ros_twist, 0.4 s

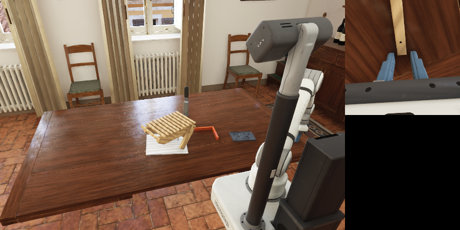R 414 -493 13, 0 0 -100, 92 -40 0, 28. Base. Camera -505 575 874, 83 -23 -50, -27 -96 0

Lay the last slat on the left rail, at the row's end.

twist: {linear: {x: 0.003, y: 0.006, z: 0.024}, angular: {x: 0.00, y: 0.00, z: 0.00}}
gripper: {position: 0.028}
cmd_vel: {linear: {x: 0.000, y: 0.000}, angular: {z: 0.000}}
